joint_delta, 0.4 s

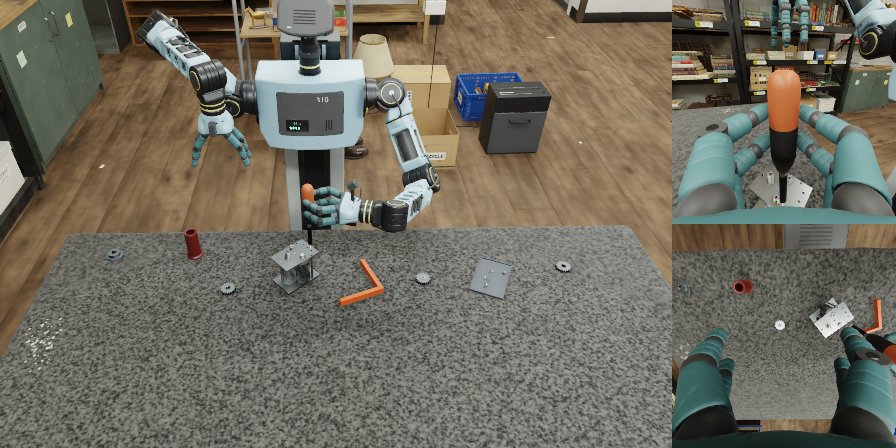R joints -9 142 32 109 -37 84 127, 389 -224 381, 0 0 -100, 0 100 0, 112, tips 19 -66 131, 19 66 131, -19 66 131, -19 -66 131. L joints 35 22 -26 89 120 -80 22, 454 1 277, -26 -97 -1, -97 26 0, 24, tips 19 20 130, 19 -20 130, -19 -20 130, -19 20 130. Torso joints 661. Base. Camera 1596 50 1146, -77 1 -63, 2 100 0

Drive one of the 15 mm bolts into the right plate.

L481497497487495496472485t500479492i501534483m501536479r500463477
